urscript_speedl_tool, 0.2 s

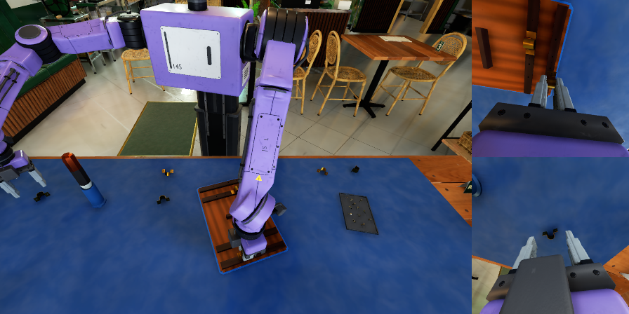R -656 560 452, 1 100 1, -78 1 -63, 60. L 39 573 257, 0 100 1, 34 1 -94, 18. Base. Camera 634, 1 68 74, 100 -2 0

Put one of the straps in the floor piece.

speedl(in_tool([-0.003, 0.008, 0.055, -0.04, -0.01, 0.03]), a=5) # right
rq_move(92) # right
speedl(in_tool([0.003, -0.003, 0.042, 0.00, 0.00, 0.00]), a=5) # left
rq_move(255) # left
set_base([0.000, 0.000, 0.00])
